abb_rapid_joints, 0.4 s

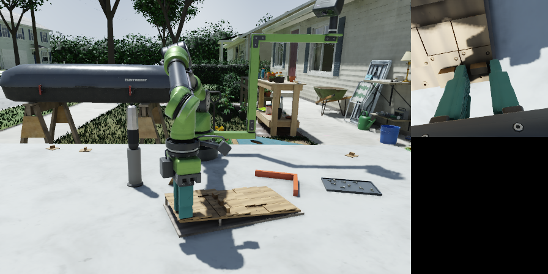R joints 14 55 23 62 -43 79 57, 558 -27 54, 0 0 -100, 95 32 0, 26. Camera 1157 4 359, -97 2 -24, 2 100 1
MoveAbsJ [14.5,55.4,23.2,61.6,-43.0,78.7,56.8], vmax, fine, tool0;
g_MoveTo 26.2;

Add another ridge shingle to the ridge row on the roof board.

MoveAbsJ [14.6,54.1,23.1,61.2,-43.0,80.5,55.7], vmax, fine, tool0;
g_MoveTo 32.1;
